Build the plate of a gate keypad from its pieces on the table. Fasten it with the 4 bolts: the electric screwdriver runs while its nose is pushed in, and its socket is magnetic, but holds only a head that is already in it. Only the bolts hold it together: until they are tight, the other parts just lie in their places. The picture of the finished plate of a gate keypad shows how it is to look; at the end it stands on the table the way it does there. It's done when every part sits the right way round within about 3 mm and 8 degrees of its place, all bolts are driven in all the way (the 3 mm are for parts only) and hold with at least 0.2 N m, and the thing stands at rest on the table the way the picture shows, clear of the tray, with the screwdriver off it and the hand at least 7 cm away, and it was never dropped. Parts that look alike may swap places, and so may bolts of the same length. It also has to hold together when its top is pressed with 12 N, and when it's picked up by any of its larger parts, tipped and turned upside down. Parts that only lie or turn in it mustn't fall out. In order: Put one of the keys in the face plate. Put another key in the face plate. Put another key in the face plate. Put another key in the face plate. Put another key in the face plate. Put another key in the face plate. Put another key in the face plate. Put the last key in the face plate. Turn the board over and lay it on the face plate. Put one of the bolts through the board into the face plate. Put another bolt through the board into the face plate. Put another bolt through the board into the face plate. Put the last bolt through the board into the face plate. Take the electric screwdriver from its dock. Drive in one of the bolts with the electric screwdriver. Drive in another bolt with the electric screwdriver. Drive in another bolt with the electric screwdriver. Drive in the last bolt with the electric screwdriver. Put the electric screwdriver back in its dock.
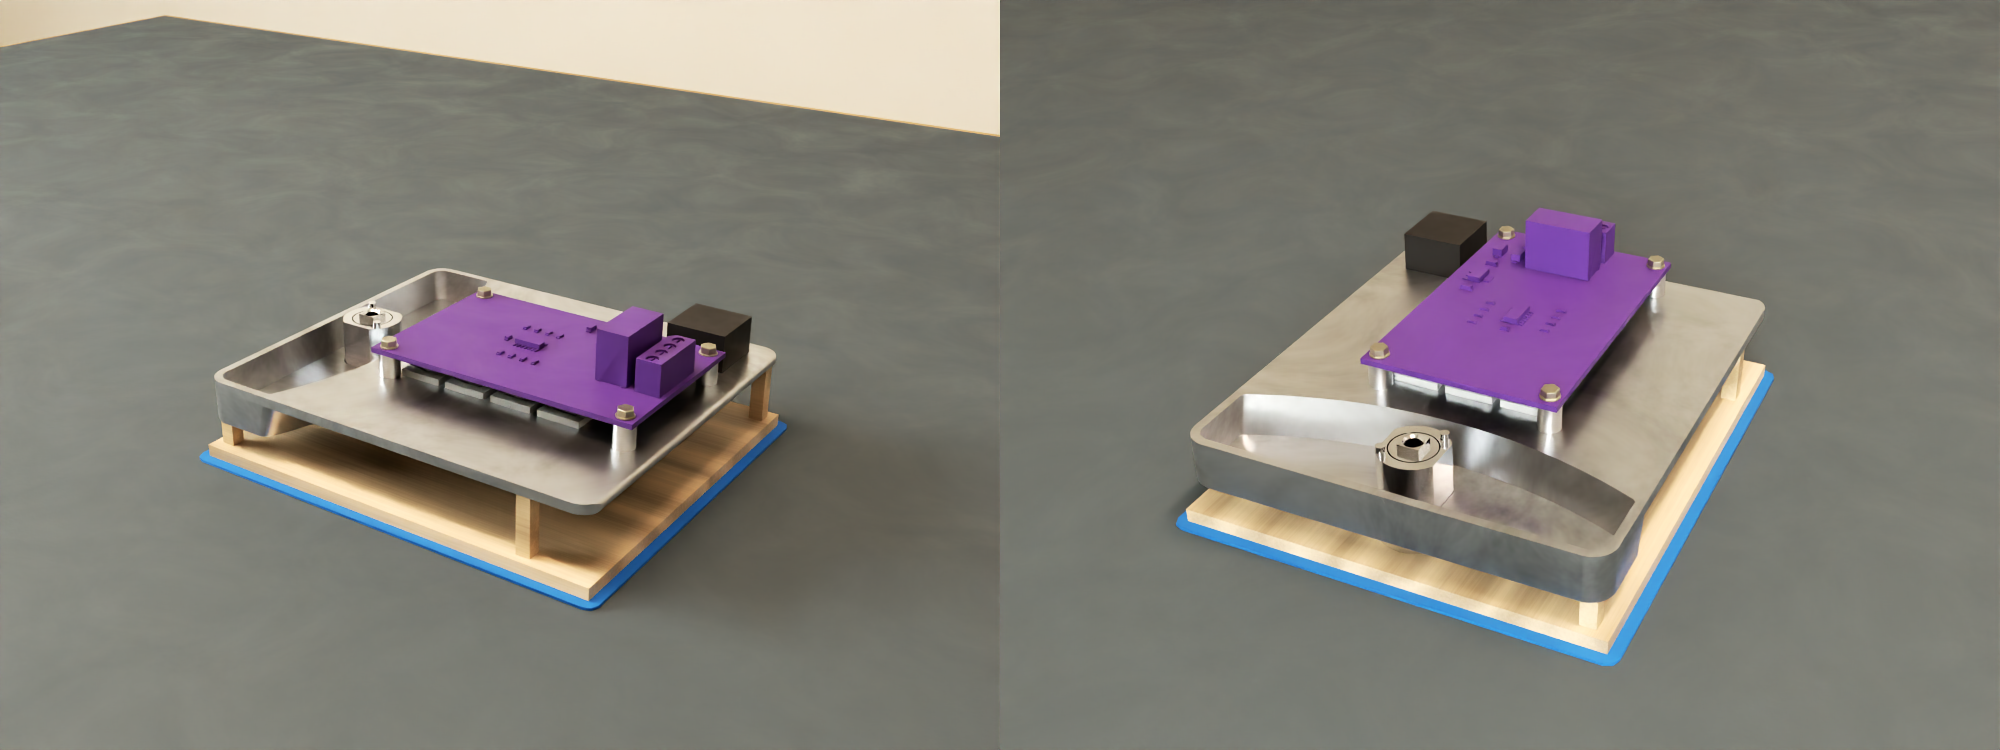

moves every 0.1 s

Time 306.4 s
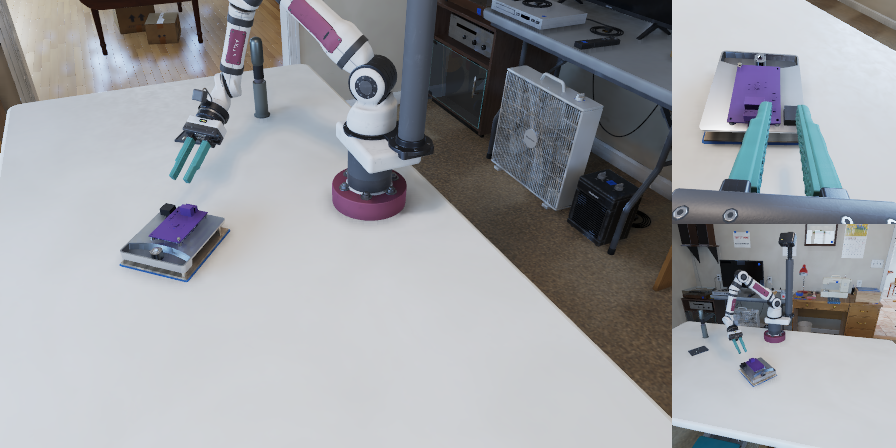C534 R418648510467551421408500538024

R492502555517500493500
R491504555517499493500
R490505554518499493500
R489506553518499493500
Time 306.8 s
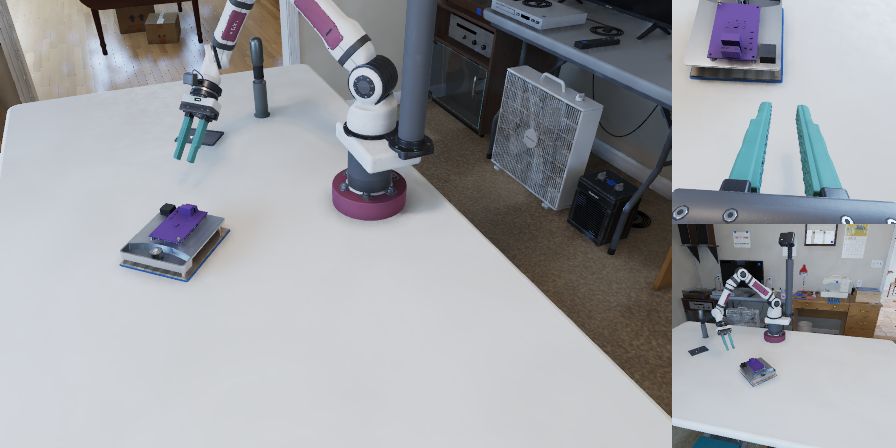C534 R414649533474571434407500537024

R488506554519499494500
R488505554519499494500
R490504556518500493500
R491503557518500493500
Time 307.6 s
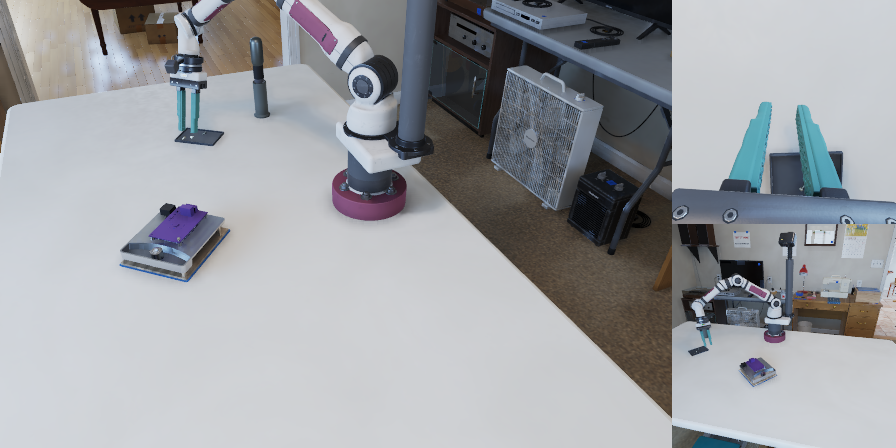C534 R407654578490596474406500535024

R490515552515499495500
R490517548514499496500
R491518541511500496500
R493518535509500497500
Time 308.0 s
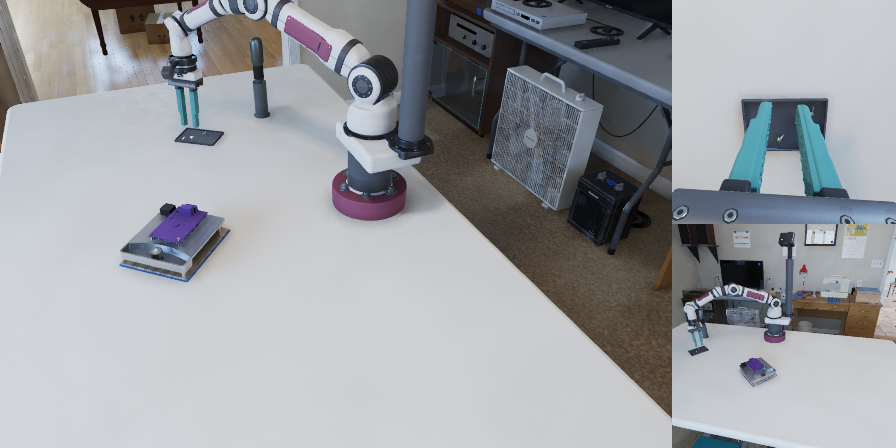C534 R403660597497600491406501534024

R494518526507499498500
R496516517505499499500
R497510508
R498504503
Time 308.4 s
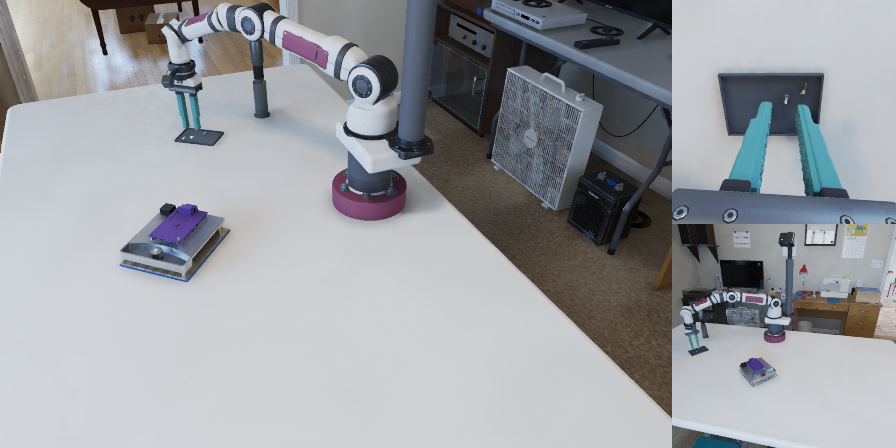C534 R402666605500600497406501533024

hold
hold
hold
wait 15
R500501500501500500486
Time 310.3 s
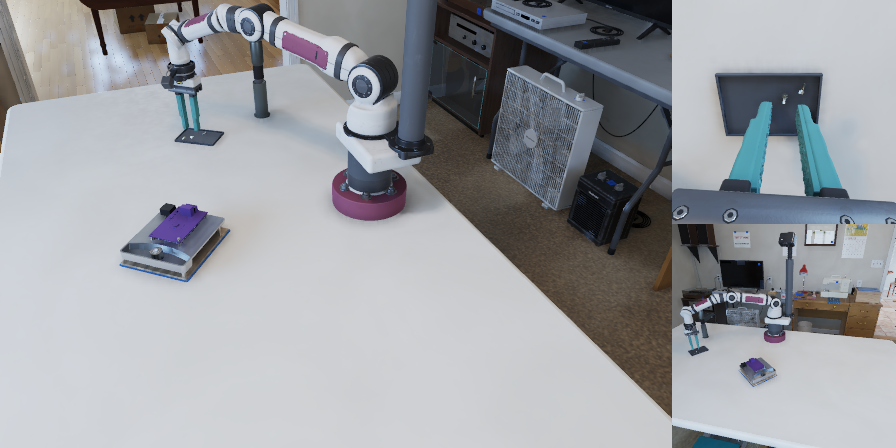C534 R401666605499600498406500533024

R500505500
R500509499500501500500
R500511499
R500511500
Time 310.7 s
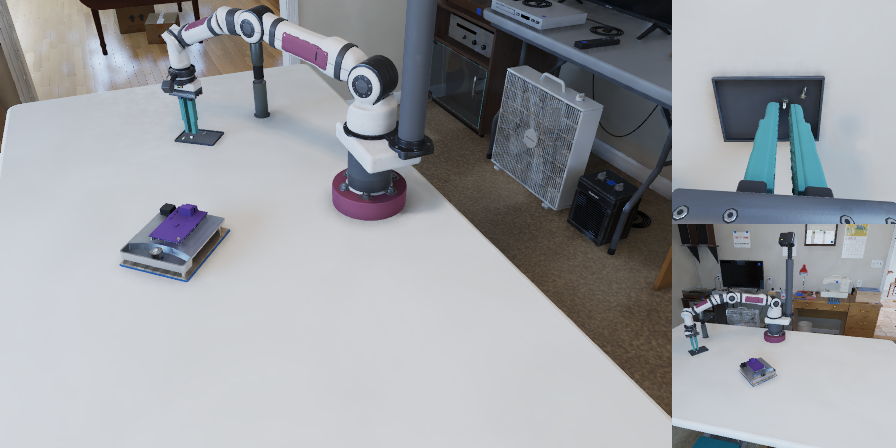C534 R401669605500600498406500534010

R499510500
R499508500500501500500
R499505500
R500503500
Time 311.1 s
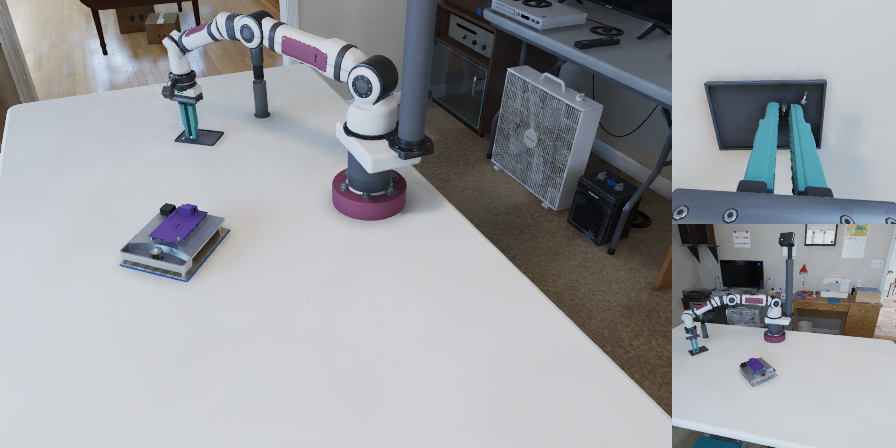C534 R401672605500600498406500535010

R500502500
hold
R500501500500500500490
hold
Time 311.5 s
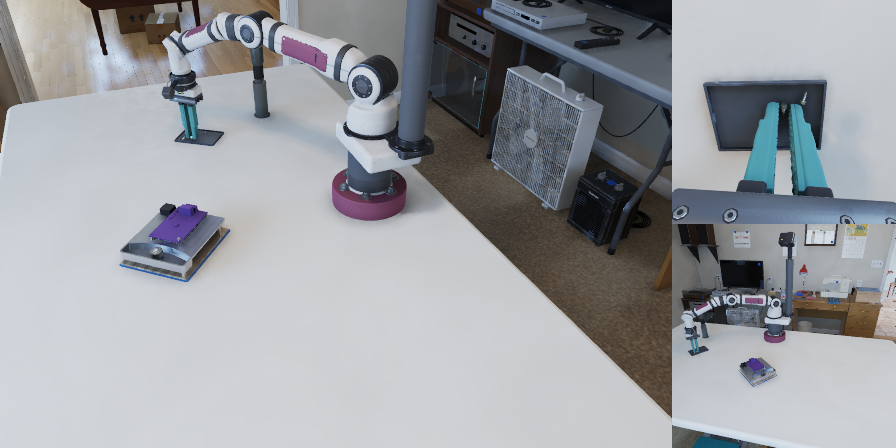C534 R401672605499600498406500535008

hold
hold
hold
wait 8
R500500500
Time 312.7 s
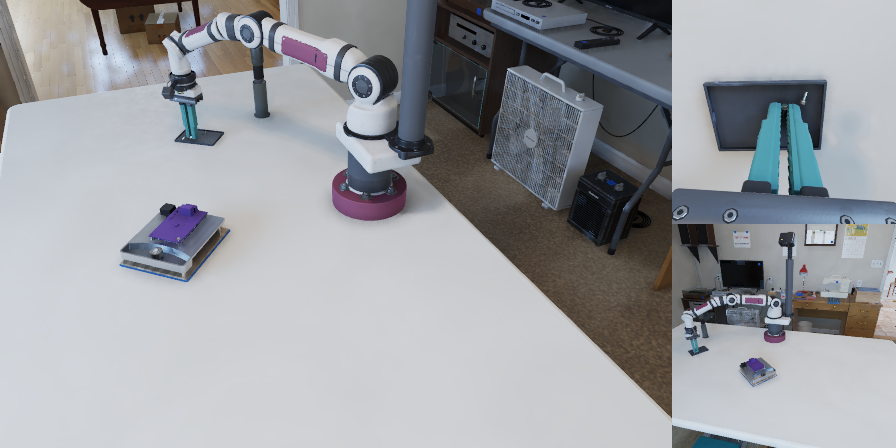C534 R401672605499600498406500535006

R501497500
R502495501500499500500
R505495503
R506499503500499500500
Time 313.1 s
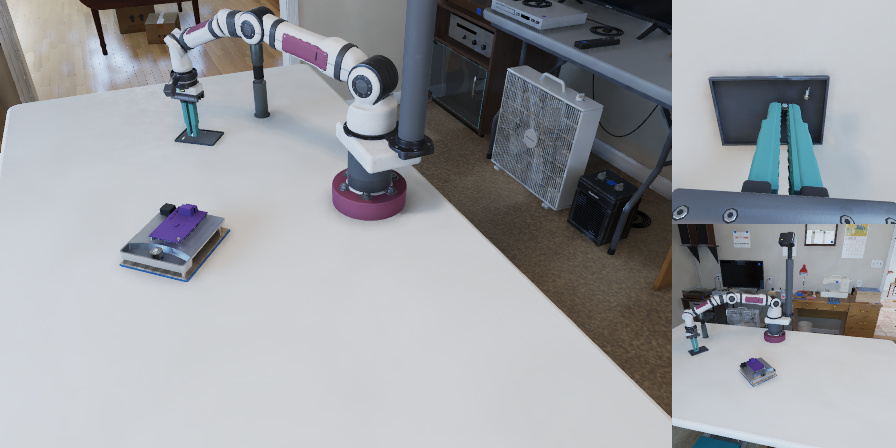C534 R402671605499600498406500534006

R504503502
R501505500500499500515
R500503500500500500506
hold
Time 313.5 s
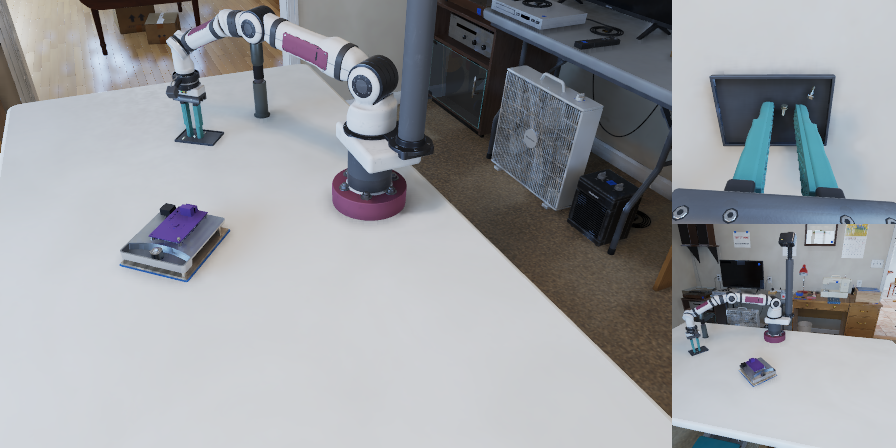C534 R403672606499600498406500534013

hold
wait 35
R500500500500499500500
R500497500502494499500
R500493500503488498500
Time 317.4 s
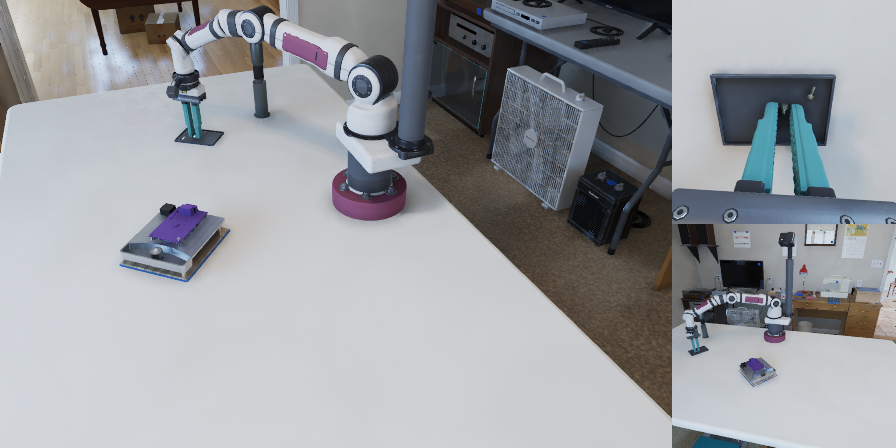C534 R403672606500600499405500531012

R499492499505481497500
R499494499506475496512
R500496500507472495500
R501496500507472494500
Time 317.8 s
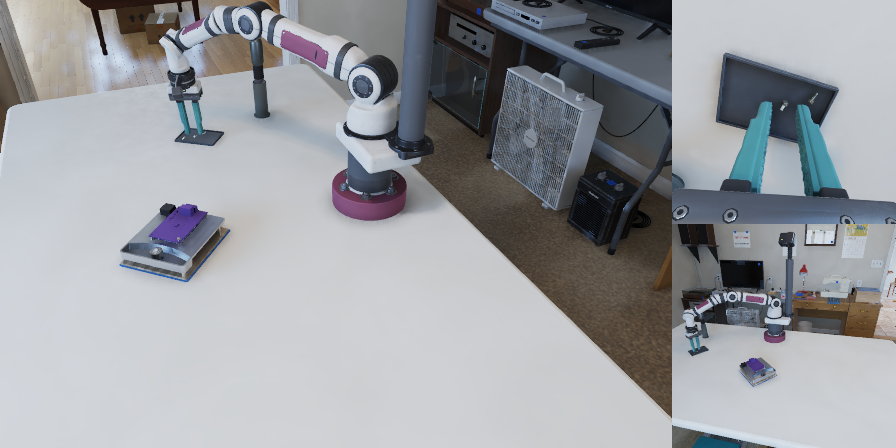C534 R403669605504600508400504499024

R500496500506472493500
R500497500506472492500
R500497500506473492500
R500497500506473492500
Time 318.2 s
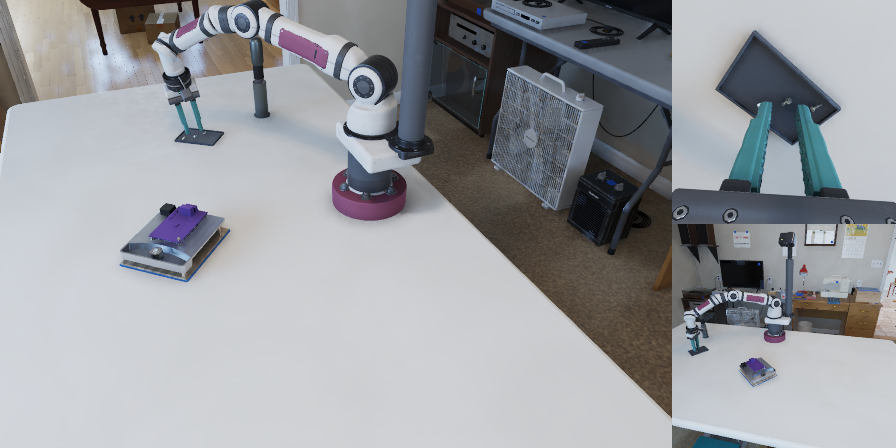C534 R403668606509598519409515461024

R500498500505473490500
R500498501505473489500
R501498500504474489500
R500498499504474489500
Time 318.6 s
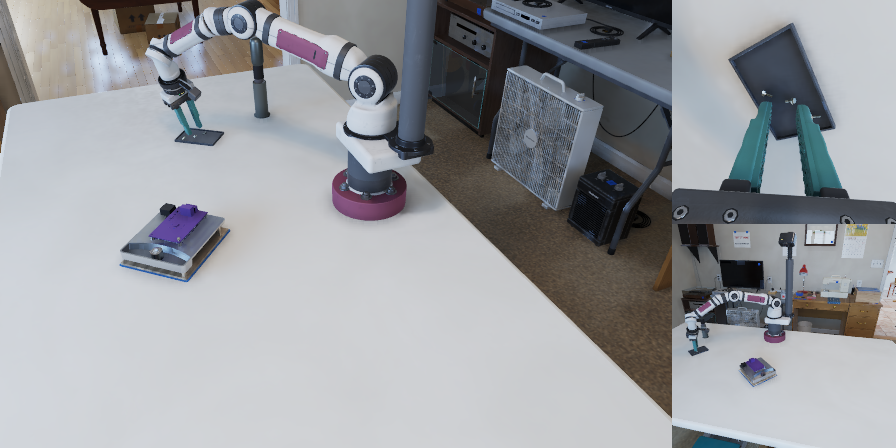C534 R403667606513595530434530432024

R500498499504474488500
R499498500504474487500
R500497500504475486500
R500497499504475485500
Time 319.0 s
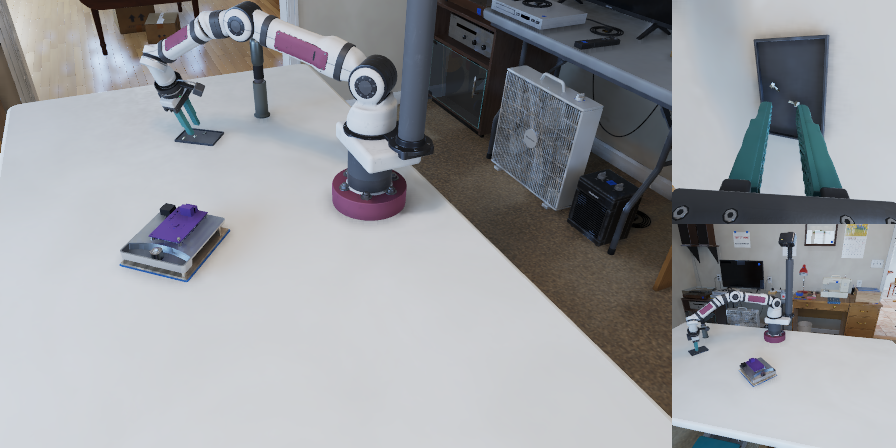C534 R403666606517590540469543415024

R500497499504476485500
R500497500503476484500
R500497500503476483500
R500498500502477483500
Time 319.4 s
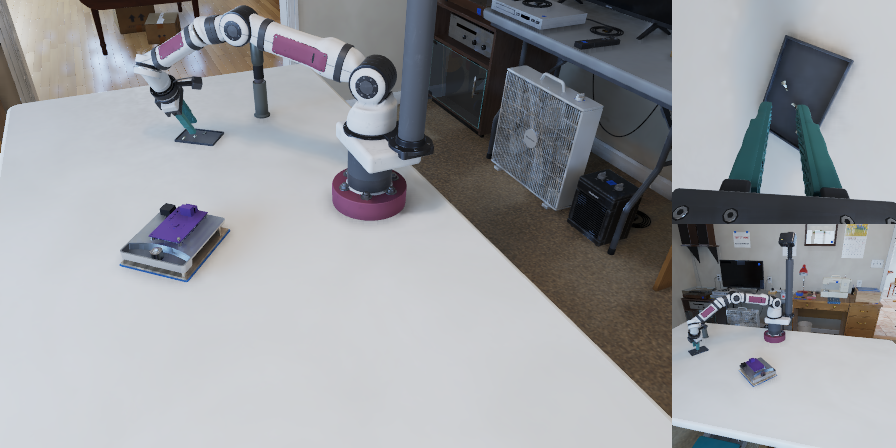C534 R403665605521584551510550414024

R500498500502477482500
R500497500502477481500
R501497500502478481500
R501497499502479481500
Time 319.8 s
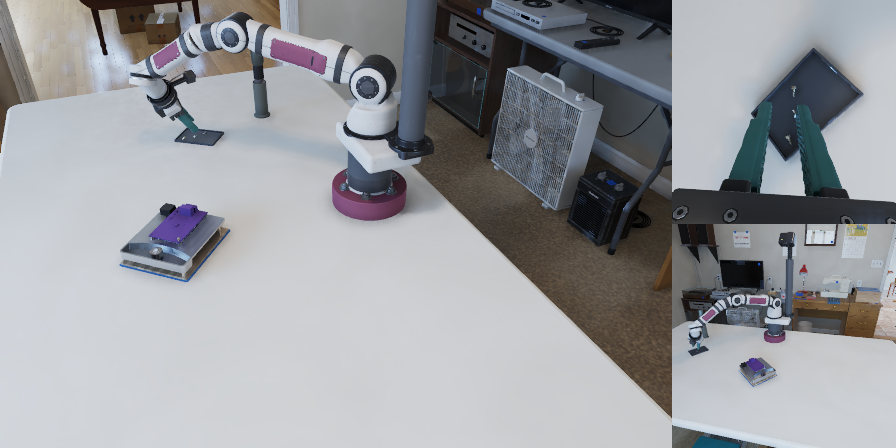C534 R403664606524576560550544425024

R501497500501479480500
R500498501501480479500
R500499501501480478500
R500501500501480478500
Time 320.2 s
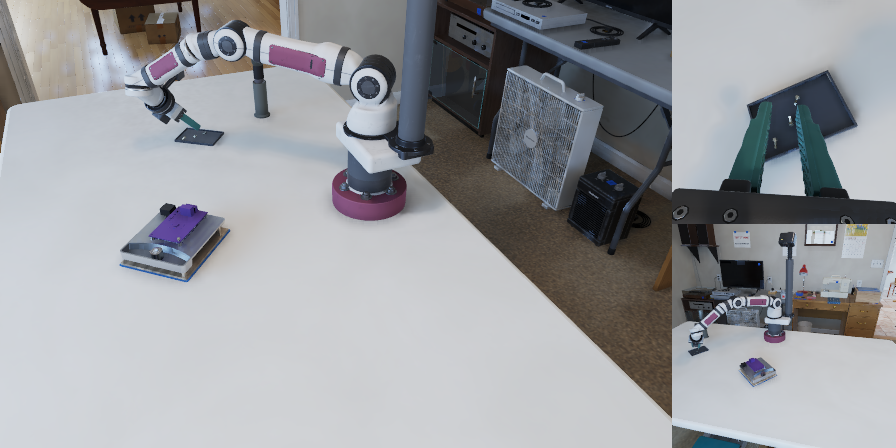C534 R403663606527568568579525444024

R500502500501481478500
R500504500500483479500
R500503500500489486500
hold
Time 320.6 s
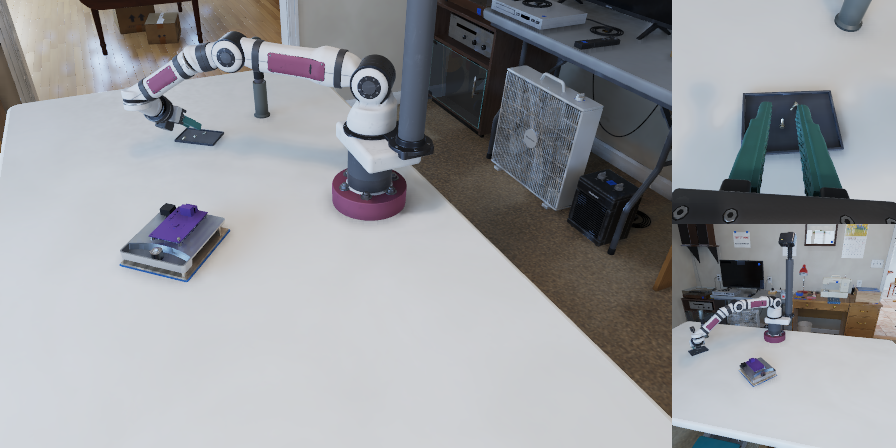C534 R403664606528560575593501465024

hold
hold
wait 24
R500500500500500500486
R499504500504500499500
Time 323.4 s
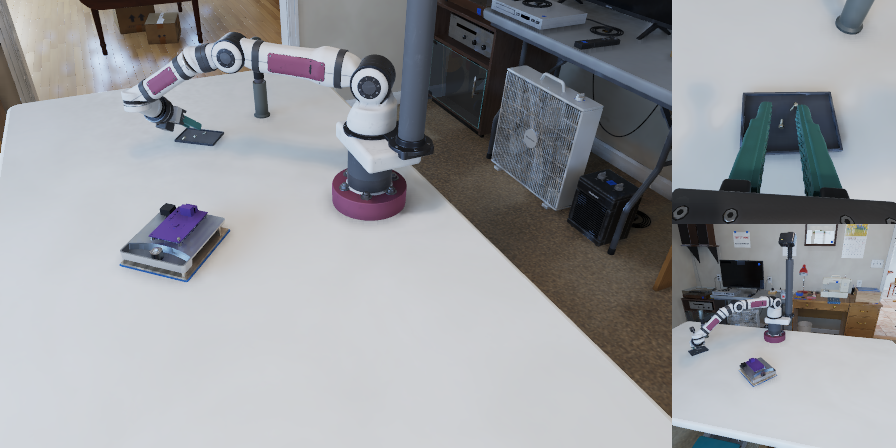C534 R403664606528560575594501465024

R498511500509499497500
R498516500509499497500
R499515500505499498500
R499510500
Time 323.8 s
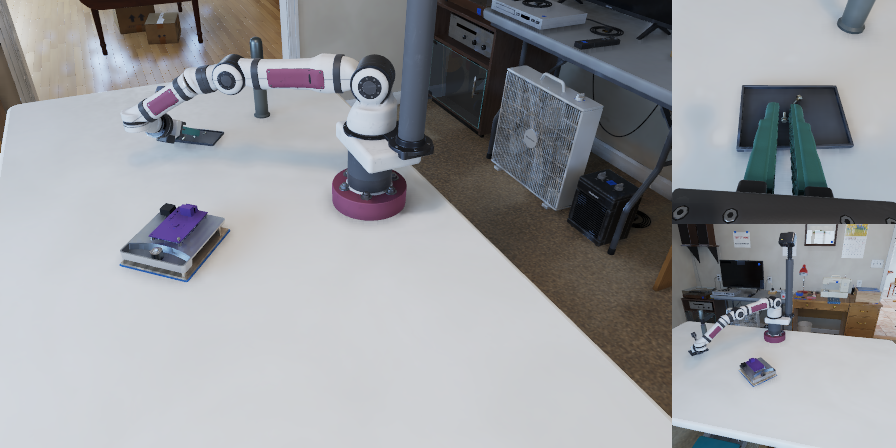C534 R403670606529551581594501466010

R500505500
R500502500
R500501500
R500500500500499500490
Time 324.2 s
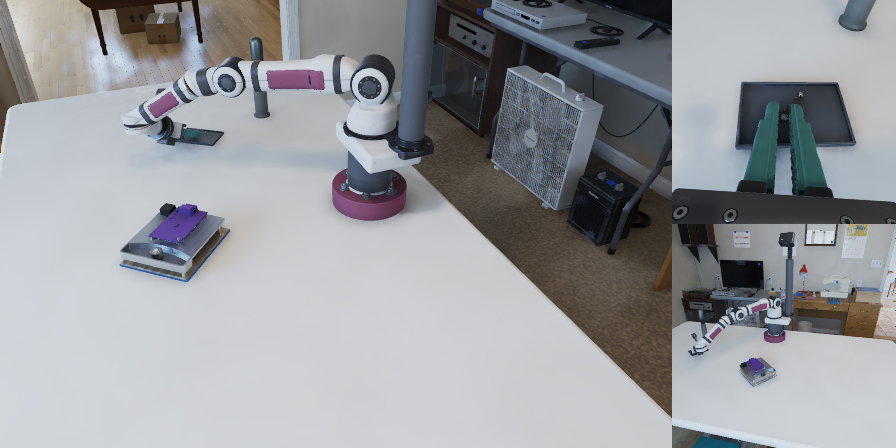C534 R403671606529551581594501466010

R500500500
R500500500500500500500
hold
hold
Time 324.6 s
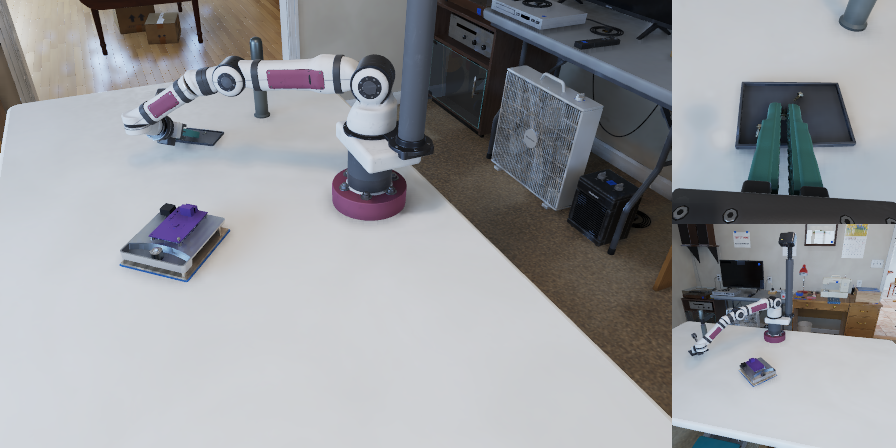C534 R403671606529551581594501466006

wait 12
R500496499
R501489499499500500500
R501480494497500501500
R504475486494501503500
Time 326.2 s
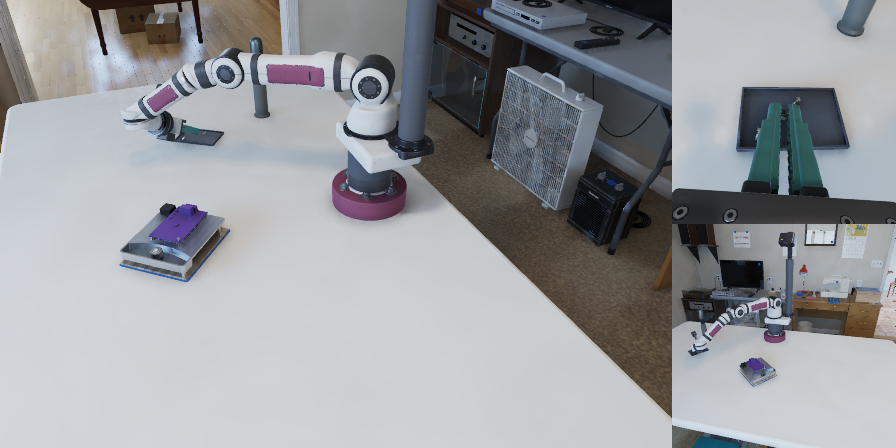C534 R403666605528553580594501467006

R505475473490501504500
R506480460486501505500
R506485450484501505500
R508490446482502506500
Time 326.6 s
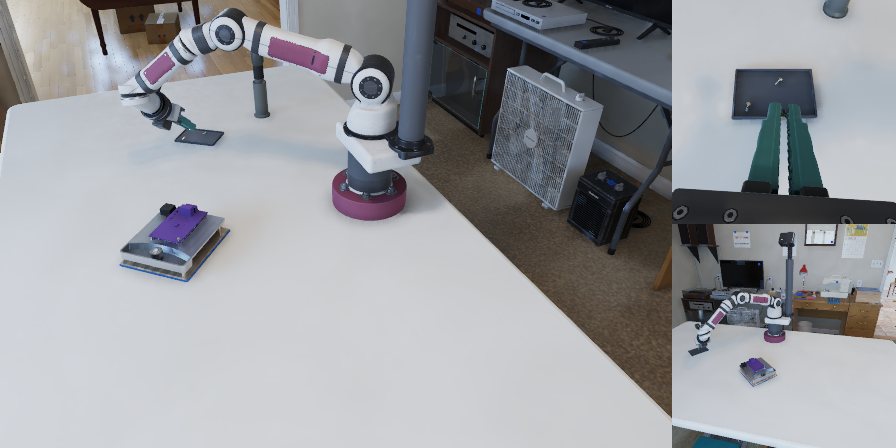C534 R405658590523567570594502467006

R508494445480502507500
R507496444479502507500
R506497443478502507500
R507498443477502508500
